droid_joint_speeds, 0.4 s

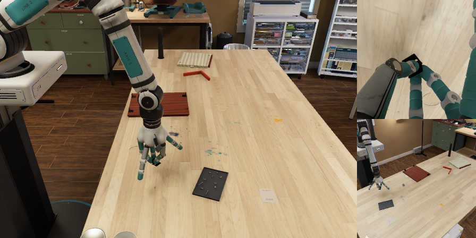R joints 10 49 109 0 22 -152, 535 -82 835, 0 0 -100, -79 62 0, 1, tips 0 -8 146, 102 -33 138, 7 7 147, -6 6 149, -107 -35 135. Torso joints 780. Base. Camera 637 -912 1505, -1 86 -52, 100 2 0

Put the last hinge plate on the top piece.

[0.00, 0.00, 0.00, 0.02, 0.00, -0.02, 1.00, 0.000, 0.000, 0.000, 0.000, 0.000, 0.000, 0.000, 0.000, 0.000, 0.000, 0.000, 0.000, 0.000, 0.000, 0.000, 0.000, 0.011, 0.110, -0.005]
